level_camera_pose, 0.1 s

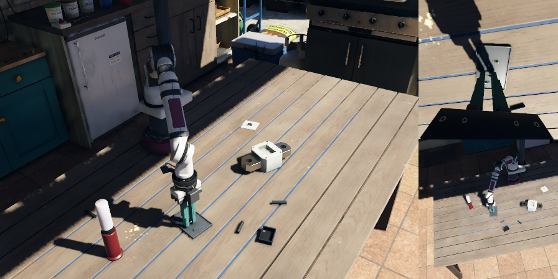R -96 837 829, 0 100 0, 77 0 64, 13. Camera 860, -2 56 83, 100 4 0
R476709457500600500577500564013

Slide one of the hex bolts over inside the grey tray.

R476711457500600500573500568009
